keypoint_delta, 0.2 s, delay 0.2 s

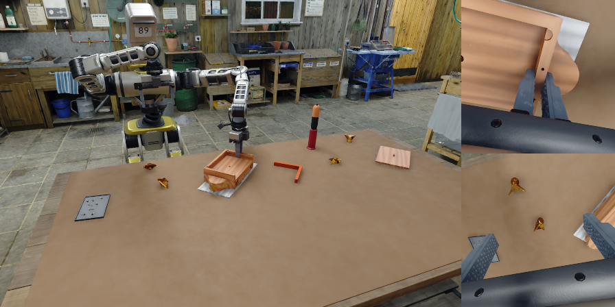R -303 329 1164, 0 100 0, 95 0 31, 110. L 35 577 1188, 1 100 -1, 43 0 90, 11. Base. Camera 1407, 0 44 90, 100 0 0

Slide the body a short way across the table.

R500499501500501500500501500 L497499549494500491503500510 B500500500
